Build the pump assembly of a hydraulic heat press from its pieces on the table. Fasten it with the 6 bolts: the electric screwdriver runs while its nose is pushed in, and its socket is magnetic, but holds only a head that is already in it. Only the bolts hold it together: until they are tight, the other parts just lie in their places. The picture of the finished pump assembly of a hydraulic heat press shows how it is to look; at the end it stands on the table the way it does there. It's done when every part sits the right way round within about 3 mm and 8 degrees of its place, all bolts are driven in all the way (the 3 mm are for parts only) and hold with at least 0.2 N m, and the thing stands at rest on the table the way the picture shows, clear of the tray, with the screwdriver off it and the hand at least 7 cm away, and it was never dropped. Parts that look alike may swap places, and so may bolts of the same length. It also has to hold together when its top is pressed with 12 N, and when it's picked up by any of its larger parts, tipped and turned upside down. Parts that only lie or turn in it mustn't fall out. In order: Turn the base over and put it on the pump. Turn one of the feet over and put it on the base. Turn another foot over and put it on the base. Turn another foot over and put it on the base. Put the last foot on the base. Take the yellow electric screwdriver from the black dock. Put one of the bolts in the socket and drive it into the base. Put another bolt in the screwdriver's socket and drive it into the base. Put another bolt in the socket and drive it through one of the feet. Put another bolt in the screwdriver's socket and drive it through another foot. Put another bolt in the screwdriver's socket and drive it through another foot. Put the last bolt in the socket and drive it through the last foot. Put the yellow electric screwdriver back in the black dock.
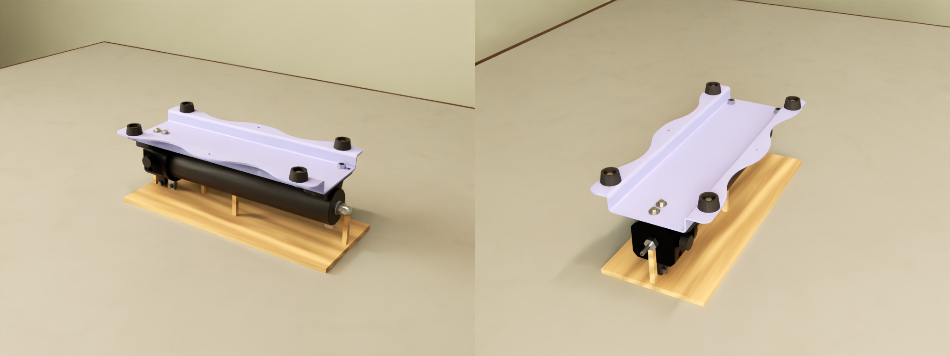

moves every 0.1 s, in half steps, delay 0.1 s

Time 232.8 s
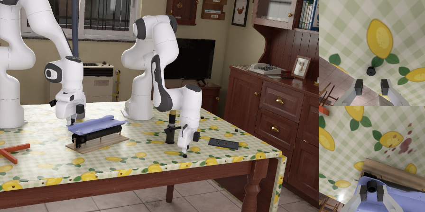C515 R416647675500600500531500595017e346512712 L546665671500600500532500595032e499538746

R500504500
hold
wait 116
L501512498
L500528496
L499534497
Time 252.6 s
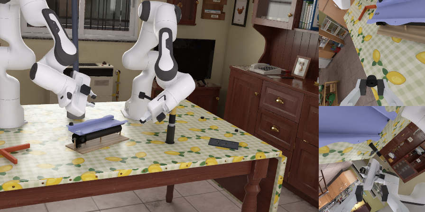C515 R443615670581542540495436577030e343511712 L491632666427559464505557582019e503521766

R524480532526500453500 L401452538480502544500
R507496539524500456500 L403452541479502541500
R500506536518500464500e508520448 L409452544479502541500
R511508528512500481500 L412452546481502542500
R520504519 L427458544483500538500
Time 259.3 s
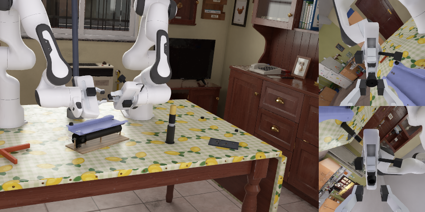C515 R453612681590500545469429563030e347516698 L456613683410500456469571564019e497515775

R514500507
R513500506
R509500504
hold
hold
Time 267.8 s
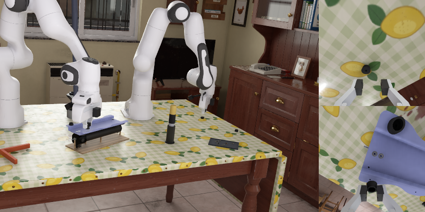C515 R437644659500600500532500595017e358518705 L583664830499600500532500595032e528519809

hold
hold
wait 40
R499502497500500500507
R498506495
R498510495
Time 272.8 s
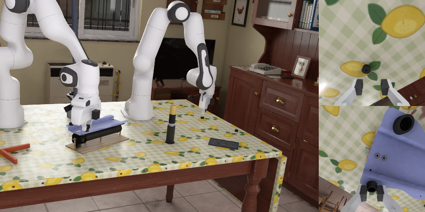C515 R436646658500600500532500595017e359519703 L583664830500600501532500595032e528519809

R501502503
R499502502
hold
hold
hold
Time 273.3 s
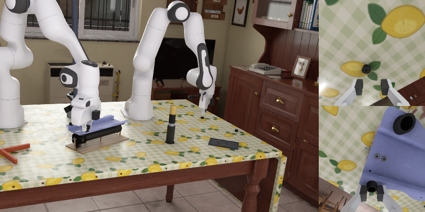C515 R436647659500600500532500595017e360519703 L583664830500600501532500595032e528519809

R500500500
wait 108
L498502499
L495512493
L490522488
L491526487
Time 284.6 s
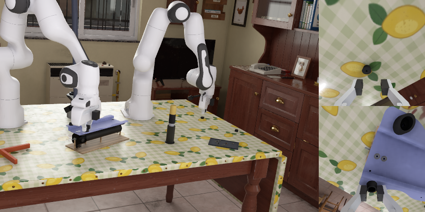C515 R436647659500600500532500595017e360519703 L582665829500600500532500595032e529519809

L494524490
L498522495
L499518497
L501510498
hold
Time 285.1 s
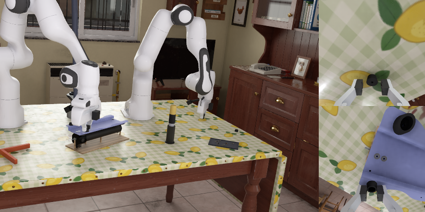C515 R436647659500600500532500595017e360519703 L581671827500600501532500595032e534523810

hold
L500500500500500500468
hold
hold
hold
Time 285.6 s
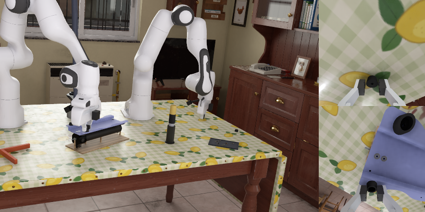C515 R436647659500600500532500595017e360519703 L581671827500600501531499595020e535523810

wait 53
R500500500500500500515
R500500500500500500513
hold
hold
hold
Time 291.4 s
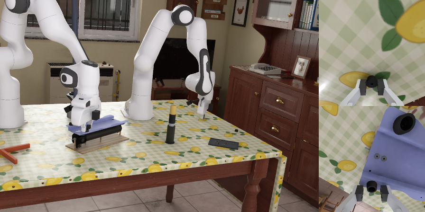C515 R436647659500600500532500595030e360519703 L581671827500600501532500595019e535523810

hold
R500494500 L498490499
R500478500501500498500 L496472498499500502500
R503464504506500487500 L493450492497500505500
R504462509513500473500 L485430481494500513500
R506464514520500461500 L475416470491500518500
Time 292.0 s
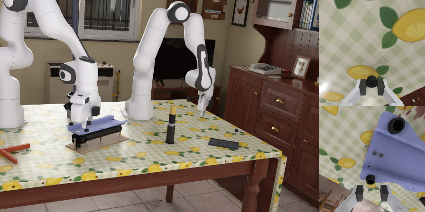C515 R437641659506600503531495595030e357517705 L580664825497600499532502595019e529519808

R505464516522500455500 L465410462490500520500
R504462518523500453500 L457412456490500520500
R505462521523500453500 L453416447489500521500
R508462524524500452500 L449422441488500523500
R510462525524500452500 L446428437490502524500e411494507
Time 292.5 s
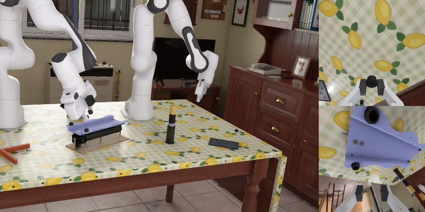C515 R438631664546586523522464591030e348513709 L569642814481598490530515594019e499509812

R512462526524500452500 L442432433490502524500
R513460527527500451500 L438438431488500523500
R513460527527500451500 L436444428488500523500
R513460527527500451500 L435452425488500523500
R514464530525500450500 L434456422488500523500
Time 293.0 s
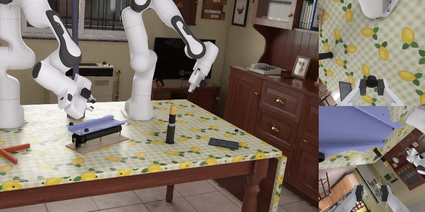C515 R441621672577551538500440580030e344511711 L554625796462591482526529592019e477509815

R515468528525500450500 L430460420488500523500
R517472524526500453500 L428462421488500523500
R519478521524500456500 L428464421487500522500
R521484520518500464500 L428466420487500522500
R526492520512498481500 L429468418488500523500
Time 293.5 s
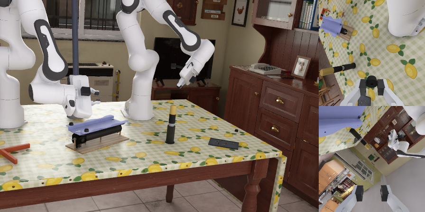C515 R446613678590507544473430566030e345514704 L535615775446580474519542589019e466512820

R523498516505498494500 L431470419488500523500
R513500509 L431474419487500522500e501502507
L432478417487500522500
L433484415488500523500
L432488417488500523500
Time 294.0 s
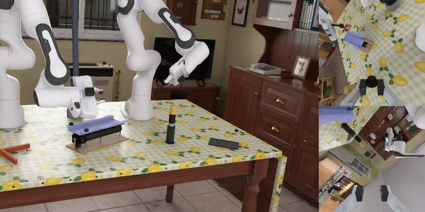C515 R450612681590500545469430564030e348516700 L517608753432565467510553584019e464513824

L429488418487498522500
R500500500 L426488416487498521500
L425492418489498521500
L427496419489498521500
L429498418488498523500
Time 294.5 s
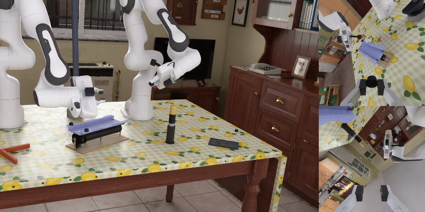C515 R450612681590500545469430564030e348516700 L498606732420547462499562579019e471511823

L430500416489498521500
L430502416489498521500
L429506418489498521500
L431512419489498521500
L431514419489498521500
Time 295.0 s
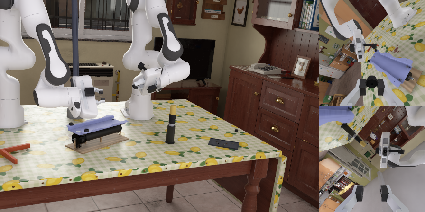C515 R450612681590500545469430564030e348516700 L477606708413525458485568572019e485508805

L433516420489498521500
L434518422489498521500
L433520424489498521500
L437518433491498518500
L453518447493496514500
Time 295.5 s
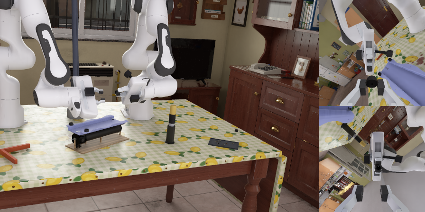C515 R450612681590500545469429564030e348516700 L461610689410506457474571566019e493511785

L471514463496496509500
R500500500 L488508483500498504500
hold
hold
hold
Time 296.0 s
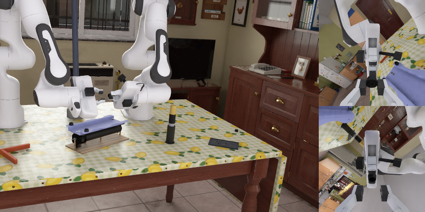C515 R450612681590500545469429564030e348516700 L456612683410500456469570564019e495515775

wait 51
R509500504
R518498509
R521498511
R519500507
R516502508
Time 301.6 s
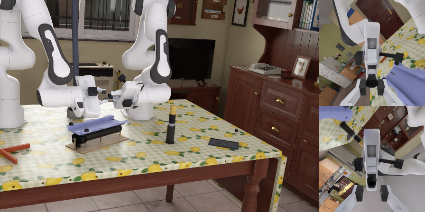C515 R453612682589500545469430564030e349516700 L456612683410500456469570564019e495515775

R513500506
R507500504
hold
R500500500
R500498500500500500470
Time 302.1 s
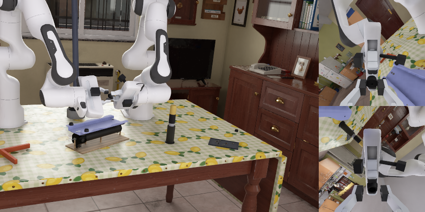C515 R456612683589500545469429564030e350516700 L456612683410500456469570564019e495515775

hold
R500500500
hold
hold
L498500499
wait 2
L500500500
hold
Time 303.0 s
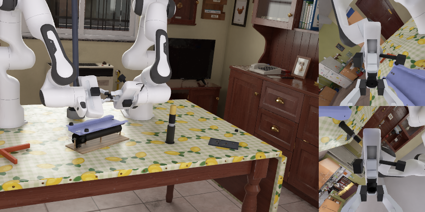C515 R456612683589500545469430564017e350516700 L456612683410500456469570564019e495515775

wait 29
L500500500498500499515
L500500500500500500513
hold
hold
hold
L511500505
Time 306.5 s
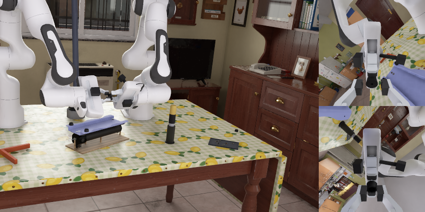C515 R456612683589500545469429564017e350516700 L456612683410500456469570564032e495515775

L527500513
L547498521502500496500
L563496531505500489500
R513502497497500505500 L575498542508500484500
R533504496493500514500 L585500549508502479500
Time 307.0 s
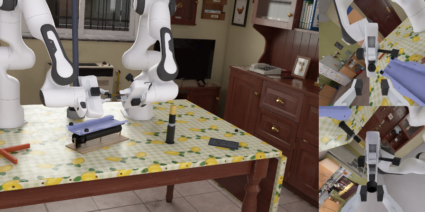C515 R456612683590501545469429564017e350516700 L467612689411506456472570566032e496513780

R559510498487500527500 L592506553511502479500
R580514497481500538500 L593508551512500477500
R594520500478500545500 L595510552512500477500
R597522506475502546500 L597510553512502477500
R591526523475502546500 L598514554512502477500
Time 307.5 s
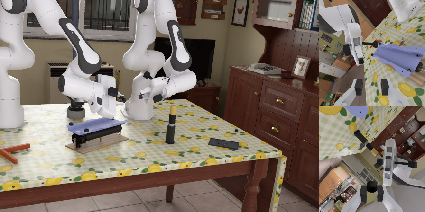C515 R477617682582537543491434575017e359520701 L494614704415530458488567573032e495509794

R581530543474502547500 L599516552512500477500
R549534563474502547500 L598518554512500477500
R505532579475502546500 L598520555512500477500
R466530581474502543500 L595520556512502477500
R441530578474502543500 L593520555513502478500
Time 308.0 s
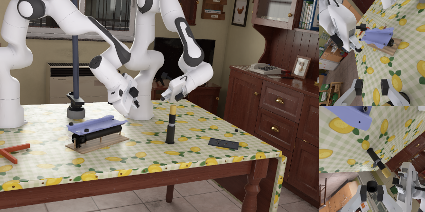C515 R486625696561573532514451586017e368523706 L517618717422549461499562579032e496509798

R429532572475500546500 L593522555514500476500
R422530566477500547500 L595524556513500475500
R419530560477498547500 L595524556512500477500
R414532555477498547500 L594526554512500477500
R417538546479500546500 L597524553512500477500
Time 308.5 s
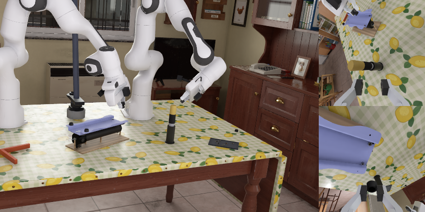C515 R464634715521597510529484594017e361516723 L544625733436570468512550585032e501509799

R426540537481500542500 L599524556512502477500
R447540525487500530500 L599526556513500475500
R473536513493498514500 L598528555513500475500
R491528504 L596530554512500477500
L595532556512500477500
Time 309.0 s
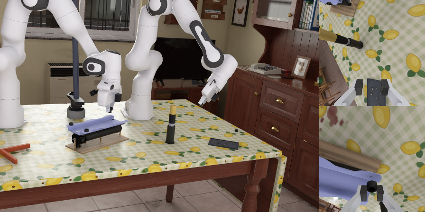C515 R453643721500600499531501595017e362516725 L567631747450583476521539590032e507511797

L593532555513500475500
L591532555513500475500
L592536553513500475500
L594540554513500475500
L593544551513500475500e552526486
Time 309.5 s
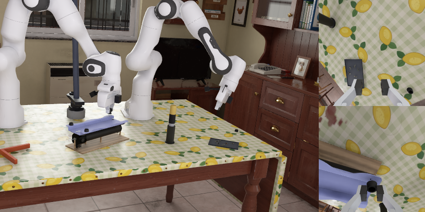C515 R453644721500600499531501595017e363517725 L592639761469594485528524593032e517515793

L595544552512498477500
L591548550512498477500
L589554549513500475500
L582562546513500475500
L572566543510500476500
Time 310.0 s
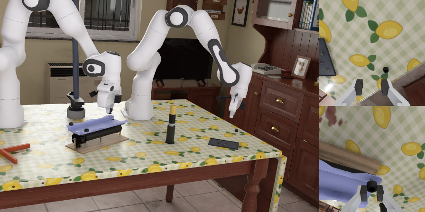C515 R453644721500600499531501595017e363517725 L616652774489599495531508595032e531523788

L551562532507500481500
L525554517505500489500
L508536502
L502518501
L503502499499500497500
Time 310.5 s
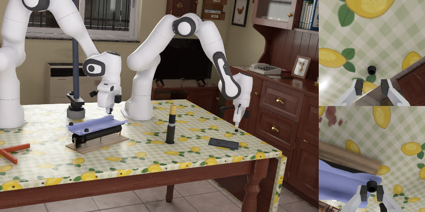C515 R453644721500600499531501595017e363517725 L624665780499600500532500595032e542533785

hold
hold
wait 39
R500500500500500500507
R498502499
R496506496
